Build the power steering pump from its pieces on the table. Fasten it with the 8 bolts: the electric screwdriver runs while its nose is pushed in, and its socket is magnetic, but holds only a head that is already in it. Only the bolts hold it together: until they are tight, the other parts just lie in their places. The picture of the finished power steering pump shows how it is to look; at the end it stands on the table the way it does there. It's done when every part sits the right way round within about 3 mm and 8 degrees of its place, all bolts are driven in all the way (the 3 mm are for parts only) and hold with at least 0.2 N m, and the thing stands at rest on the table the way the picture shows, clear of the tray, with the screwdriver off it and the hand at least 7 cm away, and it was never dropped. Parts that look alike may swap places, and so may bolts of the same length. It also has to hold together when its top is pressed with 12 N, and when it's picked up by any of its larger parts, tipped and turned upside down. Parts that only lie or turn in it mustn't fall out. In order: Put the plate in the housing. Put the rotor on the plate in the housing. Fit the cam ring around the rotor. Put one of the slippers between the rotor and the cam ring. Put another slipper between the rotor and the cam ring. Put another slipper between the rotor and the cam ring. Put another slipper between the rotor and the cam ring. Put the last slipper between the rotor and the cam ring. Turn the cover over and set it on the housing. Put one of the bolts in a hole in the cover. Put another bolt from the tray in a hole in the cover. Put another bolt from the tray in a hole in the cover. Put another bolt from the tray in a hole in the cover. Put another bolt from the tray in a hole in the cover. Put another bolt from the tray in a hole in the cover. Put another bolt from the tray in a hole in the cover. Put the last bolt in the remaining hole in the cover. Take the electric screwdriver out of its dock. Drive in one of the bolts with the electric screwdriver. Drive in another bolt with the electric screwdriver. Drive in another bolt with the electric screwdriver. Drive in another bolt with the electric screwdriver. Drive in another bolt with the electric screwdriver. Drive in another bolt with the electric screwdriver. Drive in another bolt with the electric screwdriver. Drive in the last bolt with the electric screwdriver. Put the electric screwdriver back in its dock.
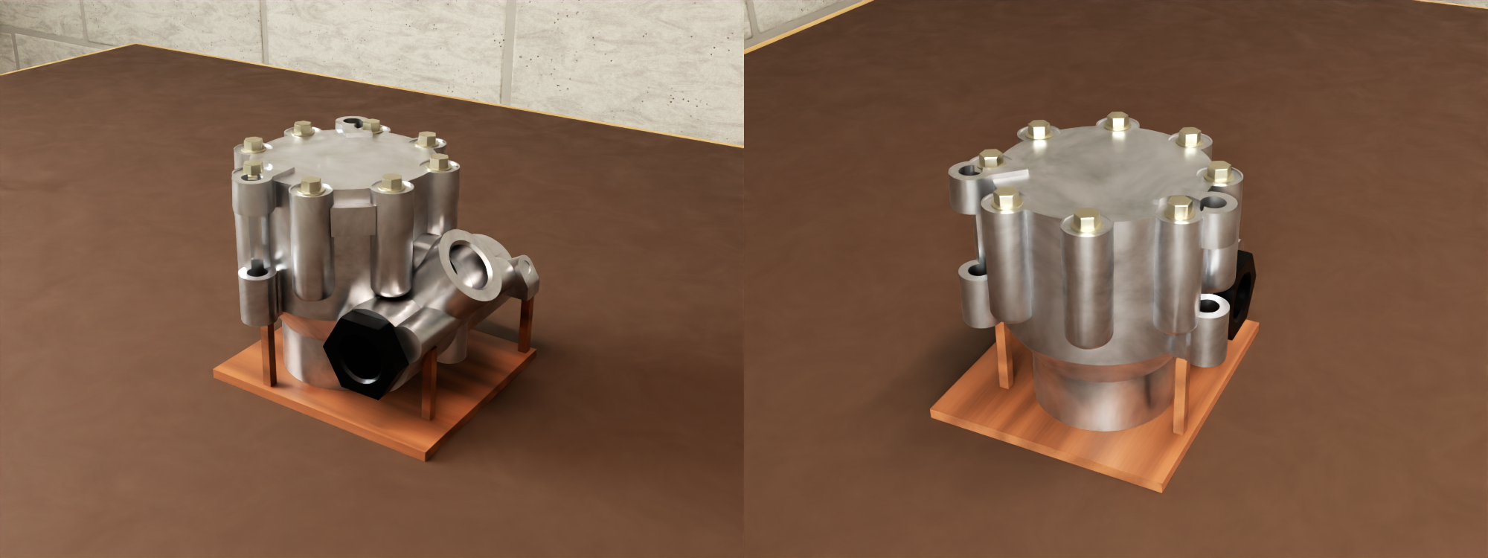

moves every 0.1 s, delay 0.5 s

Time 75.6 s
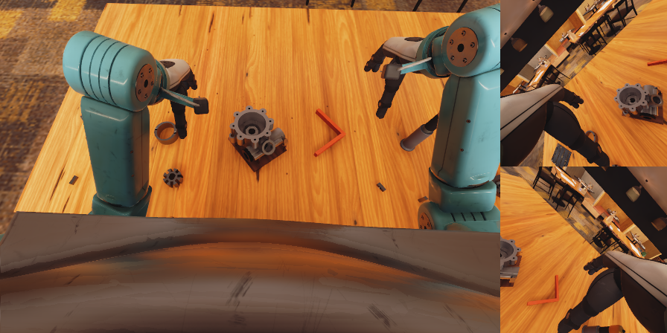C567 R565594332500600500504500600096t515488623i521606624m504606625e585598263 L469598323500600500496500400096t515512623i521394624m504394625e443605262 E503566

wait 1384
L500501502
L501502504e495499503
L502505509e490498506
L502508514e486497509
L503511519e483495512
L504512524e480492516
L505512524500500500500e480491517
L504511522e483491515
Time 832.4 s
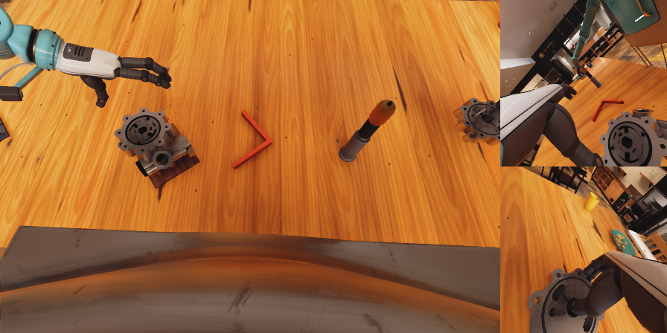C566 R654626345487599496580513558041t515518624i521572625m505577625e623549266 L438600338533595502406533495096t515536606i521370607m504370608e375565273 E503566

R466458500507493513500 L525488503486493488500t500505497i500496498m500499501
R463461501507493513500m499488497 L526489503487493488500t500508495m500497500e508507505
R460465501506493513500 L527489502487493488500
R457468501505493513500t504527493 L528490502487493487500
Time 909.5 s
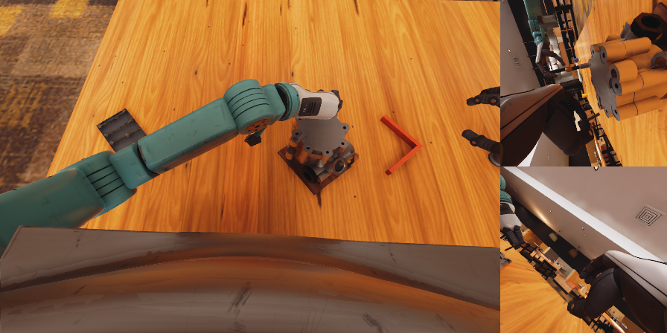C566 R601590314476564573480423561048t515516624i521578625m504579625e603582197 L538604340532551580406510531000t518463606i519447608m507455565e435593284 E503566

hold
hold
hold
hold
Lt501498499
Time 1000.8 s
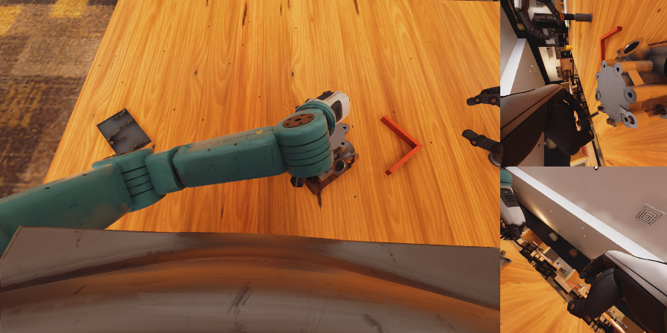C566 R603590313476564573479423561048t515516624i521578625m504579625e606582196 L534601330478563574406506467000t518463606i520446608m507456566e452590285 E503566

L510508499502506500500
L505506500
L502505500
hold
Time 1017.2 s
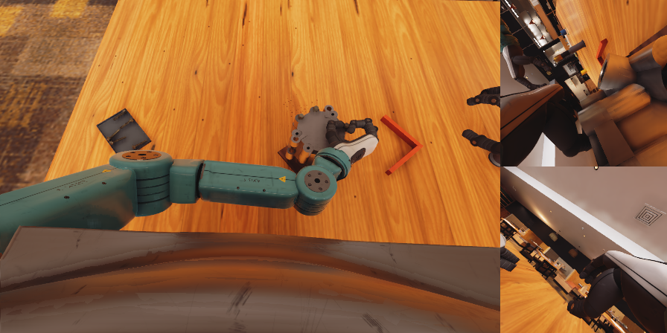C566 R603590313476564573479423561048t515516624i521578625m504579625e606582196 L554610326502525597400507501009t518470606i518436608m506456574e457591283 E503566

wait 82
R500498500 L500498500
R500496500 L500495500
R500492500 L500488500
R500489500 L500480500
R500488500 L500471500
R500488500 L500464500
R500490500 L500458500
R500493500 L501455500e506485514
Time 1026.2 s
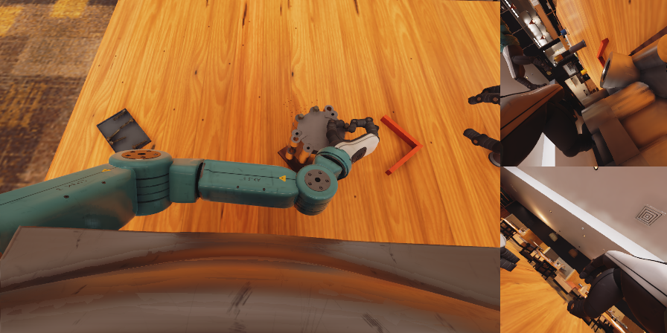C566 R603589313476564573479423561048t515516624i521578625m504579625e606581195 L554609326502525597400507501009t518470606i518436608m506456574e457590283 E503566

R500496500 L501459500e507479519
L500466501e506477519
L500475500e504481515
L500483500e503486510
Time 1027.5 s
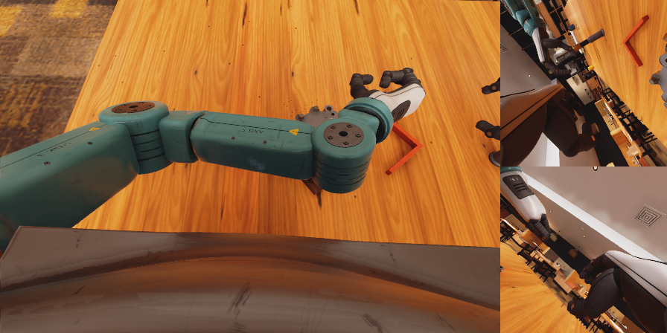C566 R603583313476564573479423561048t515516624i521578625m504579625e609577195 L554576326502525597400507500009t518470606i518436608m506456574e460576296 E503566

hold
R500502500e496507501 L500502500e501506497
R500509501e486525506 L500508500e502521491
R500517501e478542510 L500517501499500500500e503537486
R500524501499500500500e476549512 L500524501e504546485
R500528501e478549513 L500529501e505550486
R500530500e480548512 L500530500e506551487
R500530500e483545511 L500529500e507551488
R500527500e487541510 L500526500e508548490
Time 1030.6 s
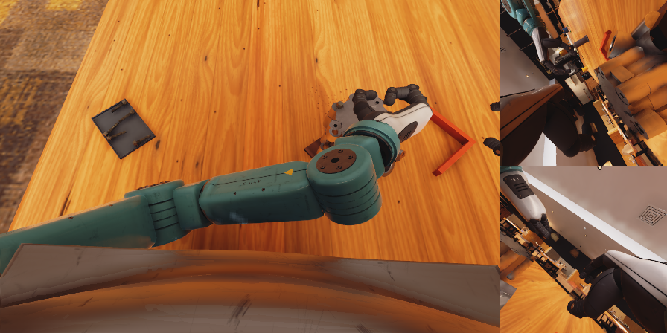C567 R599582305476564573479423561048t515516624i521578625m504579625e587594198 L550576319502525597400507500009t518470606i518436608m506456574e461594273 E503566

hold
hold
hold
hold
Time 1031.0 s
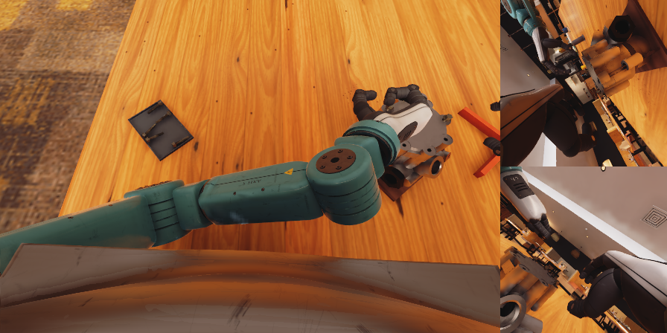C566 R599582306476564573479423561048t515516624i521578625m504579625e588593198 L550575319502525597400507501009t518470606i518436608m506456574e462594273 E503566

hold
hold
hold
hold
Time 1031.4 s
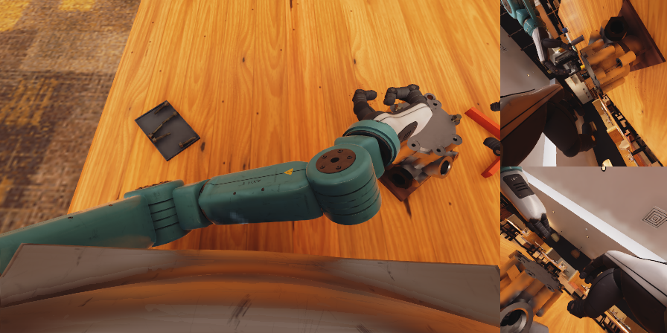C567 R602579305477564573480423561048t515516624i521578625m504579625e589591197 L554573318503525597400507501009t518470606i518436608m506456574e464591273 E503566

hold
hold
hold
hold
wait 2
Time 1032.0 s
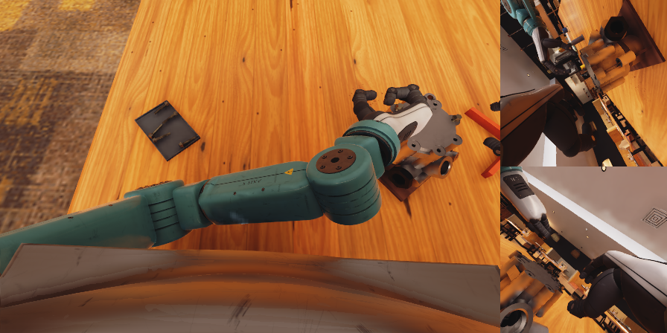C567 R602579305477564573480423561048t515516624i521578625m504579625e590591197 L553573318503525597400507501009t518470606i518436608m506456574e464591273 E503566

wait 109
L500500501
L499499505499501500500e498496507
L498497511497502500500e495491517
L496494520495503500500e490483530
L493492528493505501500t500498500i500502500e484474540
L490490537490506501500i500502499m500500499e476463549
L486488543488507501500t500495498i500505498m500500497e471456549
L481487546487508502500t500492497i501507497
L476487546486509502500t500494498m500500497
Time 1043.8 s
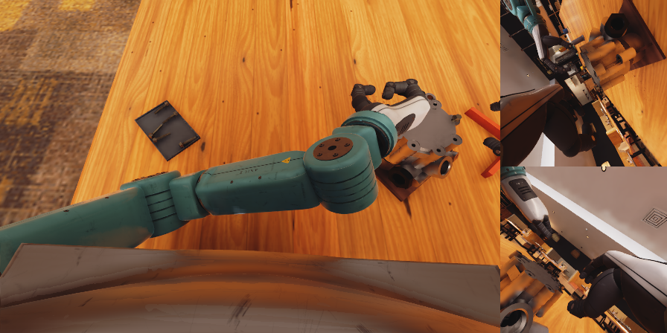C567 R602579305477564573480423561048t515516624i521578625m504579625e590591197 L553572322505528596400507503009t518470606i518436608m506456574e463590276 E503566

L472488543486509502500m500500497
L468489541487508502500t500505503i499495503m500500502
L464491537487508503500i499495503m500500502
L460493533487509504500
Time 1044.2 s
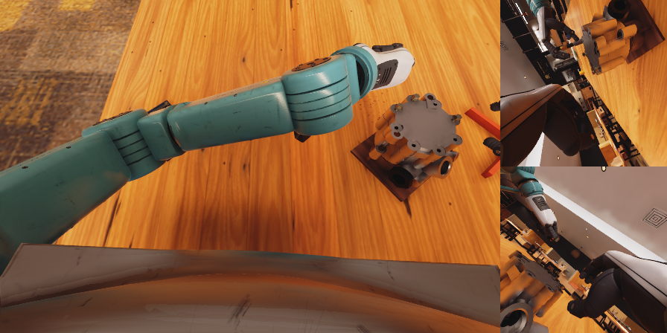C567 R602579305477564573480423561048t515516624i521578625m504579625e590591197 L549568337512541590401506511004t518467605i518439607m506456572e454576295 E503566

L457495529487509504500m500500502
L455497525487508504500t500501500
L453501520487508504500m500500502
L451504515487509505500
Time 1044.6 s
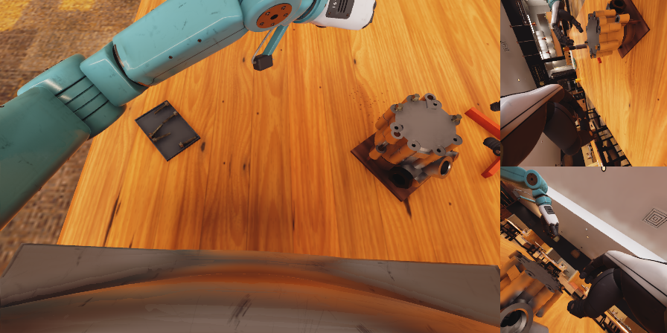C567 R602579305477564573480423561048t515516624i521578625m504579625e590591197 L537564355521558579402505521000t518464605i518441607m506457571e441562305 E503566

L450508510487509505500
L451511505488508506500
L453515501488508507500
L454518497488508507500
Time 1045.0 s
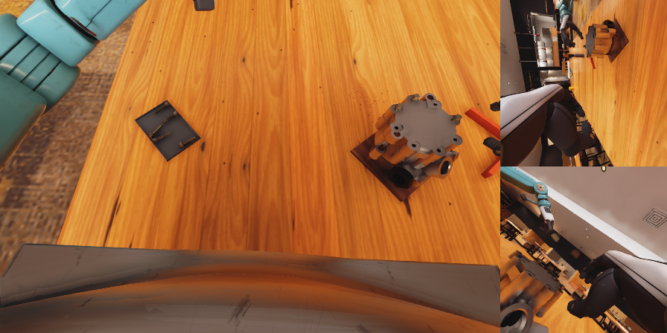C567 R602579305477564573480423561048t515516624i521578625m504579625e590591197 L519563366525572565405504532005t518467606i518439608m506457574e430552308 E503566

L457522493488508507500
L458525490489508508500
L461528486489508508500
L464531484489508509500
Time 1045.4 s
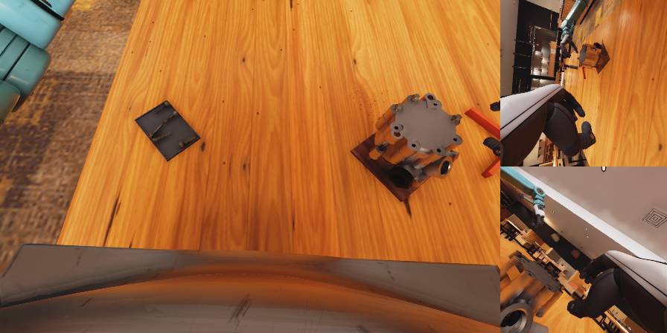C567 R602579305477564573480423561048t515516624i521578625m504579625e590591197 L498567369526584548410504543005t518468606i518439608m506457574e423548308 E503566

L467533482489508509500
L470533480490509509500e493505496
L473534478490508509500
L476535477490508510500
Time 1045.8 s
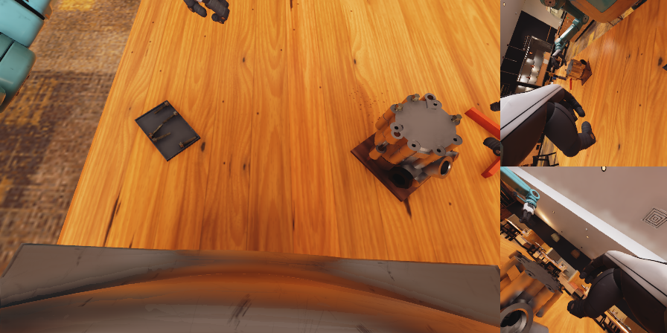C567 R602579305477564573480423561048t515516624i521578625m504579625e590591197 L479577366522593530415503553005t518468606i518439608m506457574e419548307 E503566

L478536475491508510500
L480537475491508510500
L484535477492507509500
L489533480494506507500
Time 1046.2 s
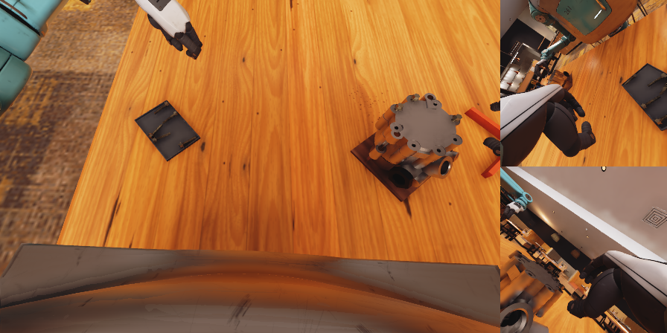C567 R602579305477564573480423561048t515516624i521578625m504579625e590591197 L465591357513598514422501563005t518468606i518439608m506457574e416550305 E503566

L492528484495505505500
L494521489497503504500
L497513494498502502500
L499507498499501501500
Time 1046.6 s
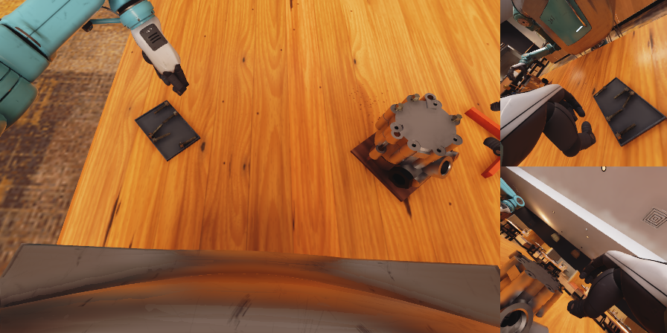C567 R602579305477564573480423561048t515516624i521578625m504579625e590591197 L456606346499600500430500571005t518468606i518439608m506457574e414555303 E503566

L500503499
L500501500
hold
hold
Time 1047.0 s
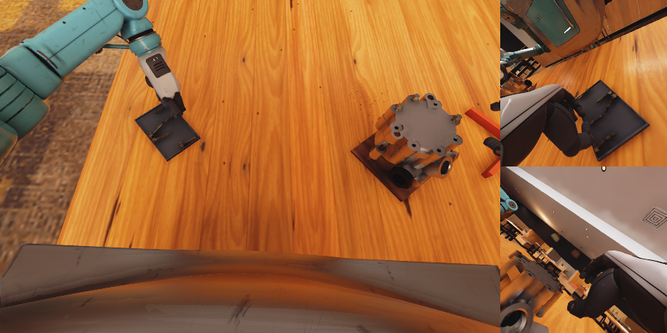C567 R602579305477564573480423561048t515516624i521578625m504579625e590591197 L452617340492600494434499575005t518468606i518439608m506457574e415560301 E503566

hold
hold
hold
hold
hold
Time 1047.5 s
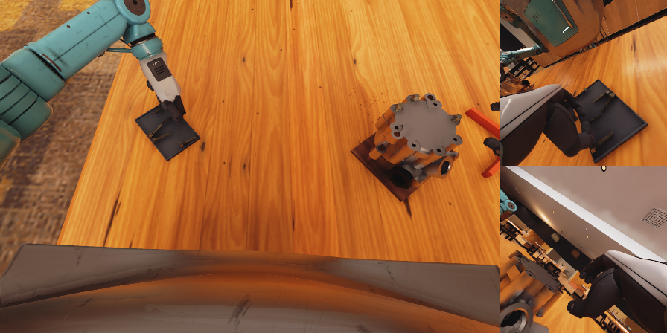C567 R602579305477564573480423561048t515516624i521578625m504579625e590591197 L452618340492599494435499576005t518468606i518439608m506457574e415561301 E503566

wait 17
L500502500
L500504500
L500507500
L500509500500501500500
L500509500
L501508501500501500500
hold
L500502501
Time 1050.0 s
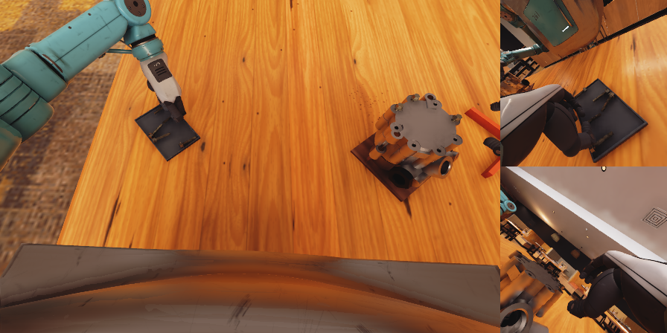C567 R602579305477564573480423561048t515516624i521578625m504579625e590591197 L452619340492599494435499576005t518468606i518439608m506457574e416561301 E503566

hold
hold
Lt498503501
hold
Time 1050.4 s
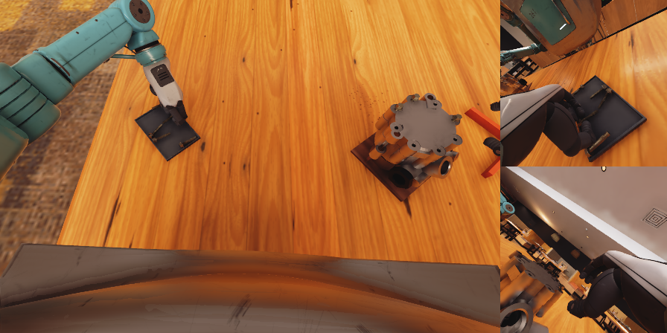C567 R602579305477564573480423561048t515516624i521578625m504579625e590591197 L452622340492599493436500577004t519467606i518439608m506457574e417562301 E503566

hold
Lt498503501
Lt498504501
Lt498501501i500502500
Lt499498501i501505500
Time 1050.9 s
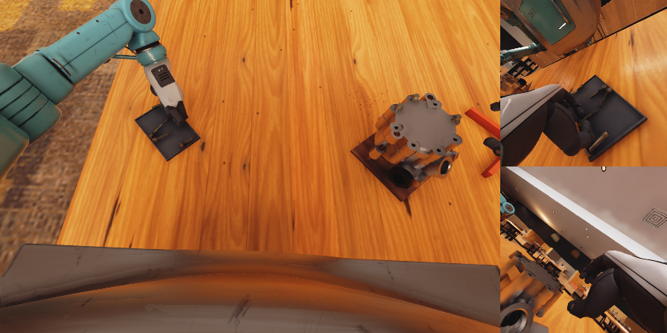C567 R602579305477564573480423561048t515516624i521578625m504579625e590591197 L452622340491599494436499577004t519466606i518439608m506457574e418562301 E503566

hold
Lt500497500i501505500
Li500505500
Li500505500
Lt500502499i500501499
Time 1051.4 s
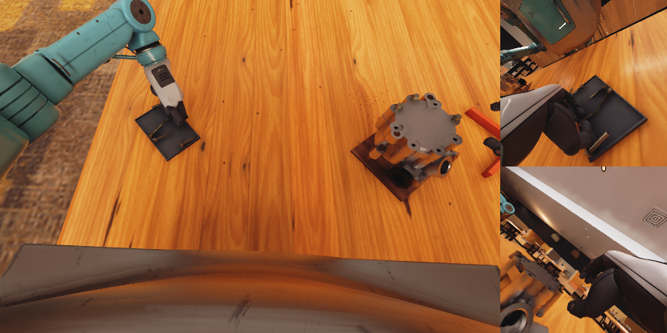C567 R602579305477564573480423561048t515516624i521578625m504579625e590591197 L452622340491599494436499577004t518466606i518439608m506457574e417562301 E503566

Lt500499498i501502498m500500498
Lm500500497
Lt500497499i500503499m500500497
Lm500500497
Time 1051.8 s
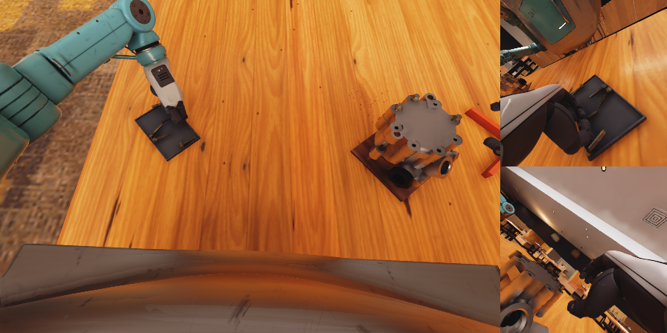C567 R602579305477564573480423561048t515516624i521578625m504579625e590591197 L452623340491599494436499577000t518463606i519445608m506457574e418562301 E503566

Lm500500497
Lt500497499m500500497
Lm500500497
Lm500500497
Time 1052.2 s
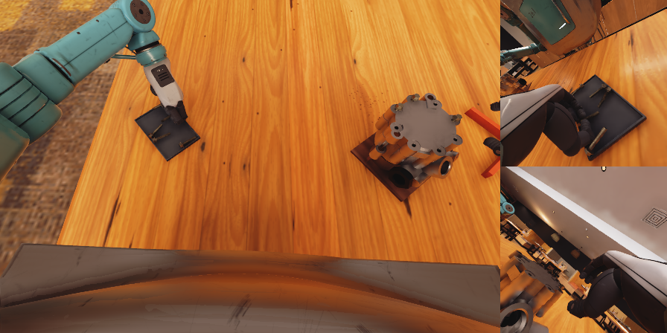C567 R602579305477564573480423561048t515516624i521578625m504579625e590591197 L452623340491599494436499577000t518464605i519446607m506456573e418562301 E503566

hold
Lm500499498
hold
hold
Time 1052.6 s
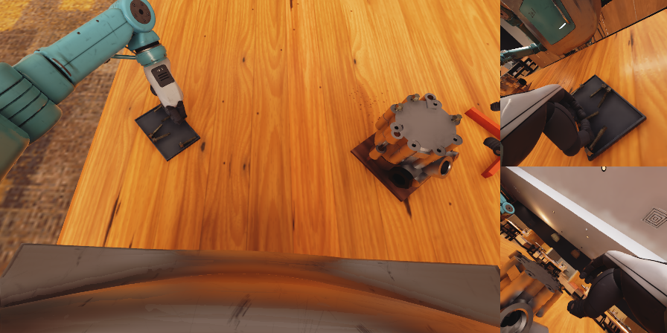C567 R602579305477564573480423561048t515516624i521578625m504579625e590591197 L452623340492599494436499577000t518464606i519447608m507456569e418562301 E503566

hold
hold
hold
hold
Li500503498
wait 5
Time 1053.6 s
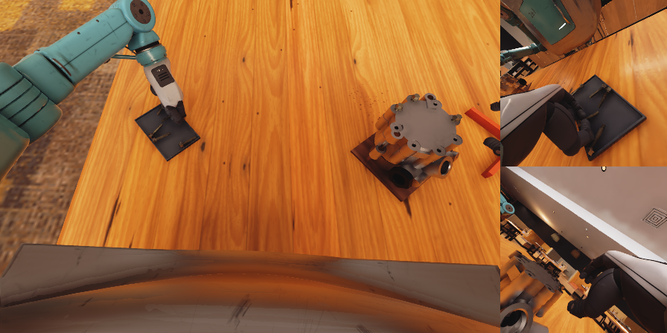C567 R602579305477564573480423561048t515516624i521578625m504579625e590591197 L452623340492599494436500577000t518463606i519447608m507455565e418562301 E503566

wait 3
L500498499
L501495499
L503489499501500499500e492495499
L506482498502500497500
L512475496503499495500
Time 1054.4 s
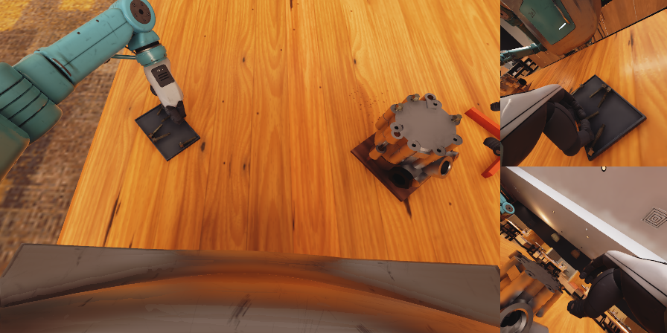C567 R602579305477564573480423561048t515516624i521578625m504579625e590591197 L452623340492599494436500577000t518463606i519447607m507455565e418562301 E503566

L518469494504498494500
L525466492506498492500
L532466491507498490500
L538467490508497489500
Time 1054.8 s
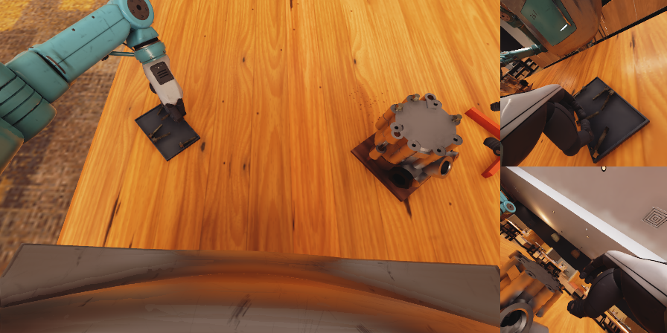C567 R602579305477564573480423561048t515516624i521578625m504579625e590591197 L453619340492600495436499577000t518463606i519447607m507455565e416561301 E503566

L541470490508497489500e497499499
L543473489508497489500
L545476488508497489500
L547478488508497489500
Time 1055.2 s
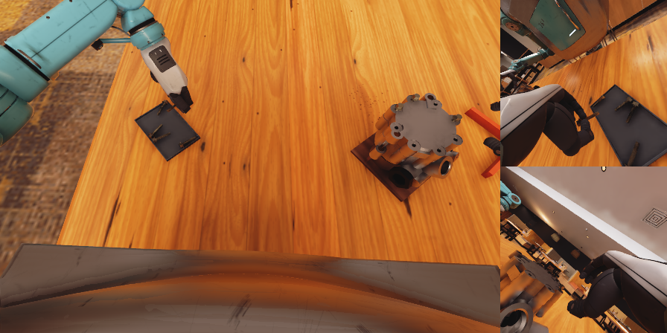C567 R602579305477564573480423561048t515516624i521578625m504579625e590591197 L462606337502600502434500575000t518463606i519447607m507455565e410560299 E503566

L548480489508498489500
L548482488509498489500
L548484488509497489500
L549486487509497490500
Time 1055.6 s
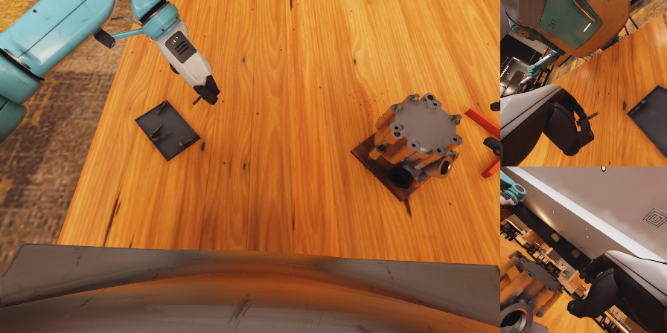C567 R602579305477564573480423561048t515516624i521578625m504579625e590591197 L480594333517597515431501572000t518463606i519447607m507455565e408560298 E503566

L550487487509497490500
L551488487509498490500e523505504
L551490487509498490500
L551491487510497490500
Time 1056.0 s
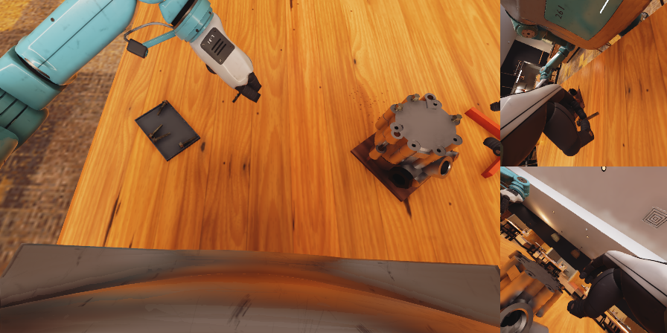C567 R602579305477564573480423561048t515516624i521578625m504579625e590591197 L501585329531591528429503570000t518463606i519447607m507455565e413562299 E503566

L551493487510497490500
L551494487510497490500
L551496487510497490500
L551500487510498490500
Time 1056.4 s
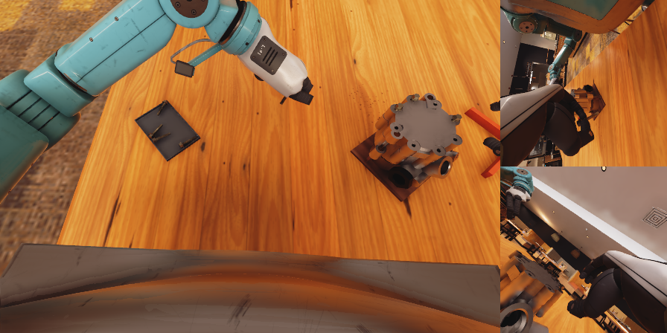C567 R602579305477564573480423561048t515516624i521578625m504579625e590591197 L522579324542582540426504568000t518463606i519447607m507455565e423565301 E503566

L549503488510498491500
L543506490509498493500e531508491
L535509492507498494500e522500496
L525510495505498496500e513497500
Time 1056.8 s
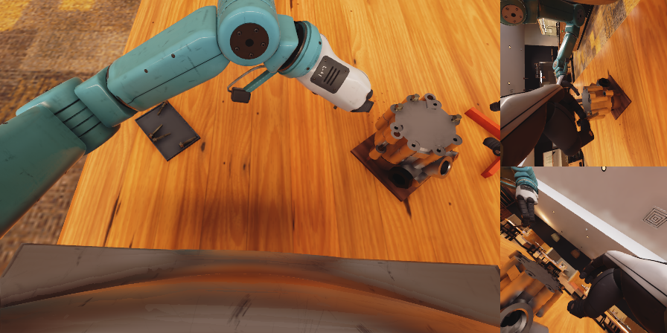C567 R602579305477564573480423561048t515516624i521578625m504579625e590591197 L544576319551569552424506565000t518463606i519447607m507455565e436568301 E503566

L515510497504499497500
L508509498e503499500
L503507500
Le498495503
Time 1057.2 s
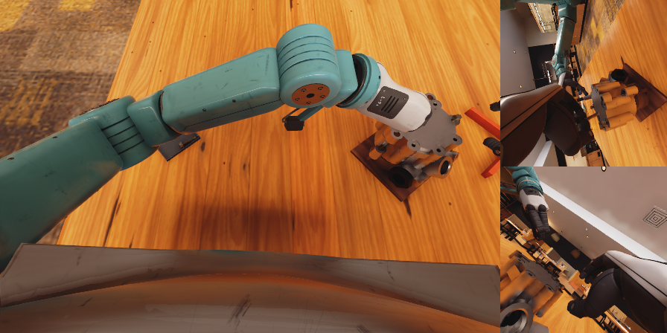C567 R602579305477564573480423561048t515516624i521578625m504579625e590591197 L564576314556555562423507564000t518463606i519447607m507455565e451573298 E503566

L499503501
hold
hold
hold
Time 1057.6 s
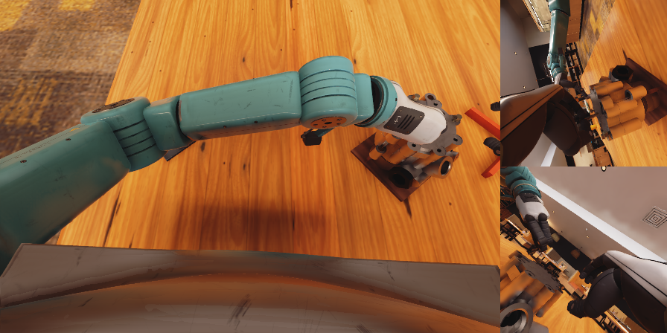C567 R602579305477564573480423561048t515516624i521578625m504579625e590591197 L570579312558550565423507563000t518463606i519447607m507455565e455572297 E503566

hold
hold
hold
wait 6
Lt501497499
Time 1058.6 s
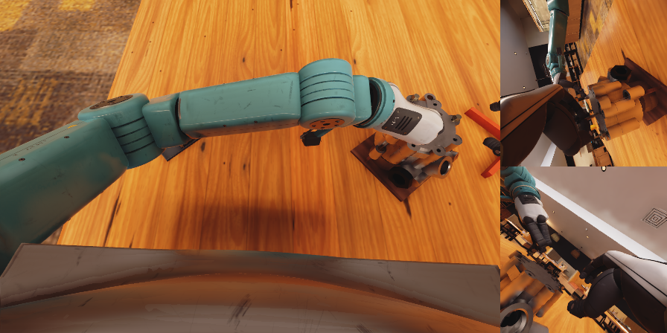C567 R602579305477564573480423561048t515516624i521578625m504579625e590591197 L570580313558550565423507563000t518463606i519447607m507455565e455571298 E503566

hold
hold
hold
hold
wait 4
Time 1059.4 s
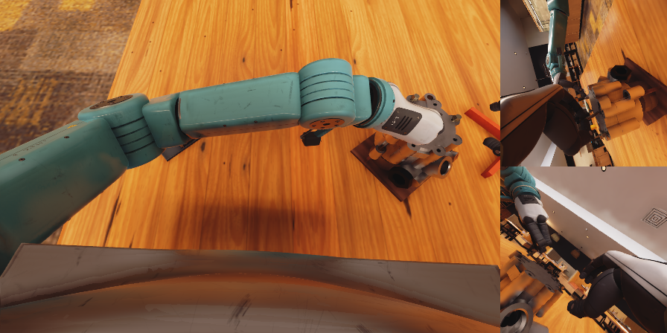C567 R602579305477564573480423561048t515516624i521578625m504579625e590591197 L570580313558550565423507563000t518463606i519447607m507455565e455571298 E503566

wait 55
L500500500500499500500
L499502500500499499500e498499502
L499503500499499498500
L498504500499499498500e496499502
L499504499
L500503500e498495503
Lt500498499
L501502501e499493505
hold
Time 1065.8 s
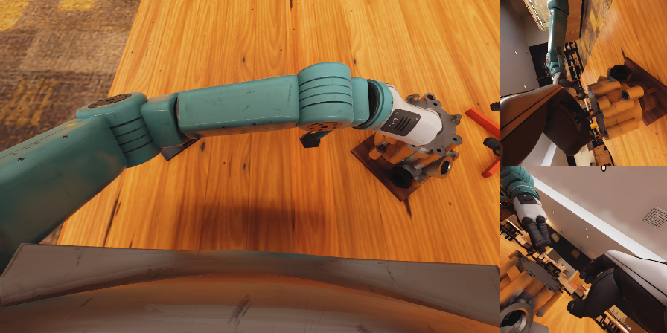C567 R602579305477564573480423561048t515516624i521578625m504579625e590591197 L570581313558549565422508562000t518463606i519447607m507455565e454571298 E503566

L501501502501500499500e499494504
L500501501503500497500
L498501499505500495500e495505498
L498500497507500494500
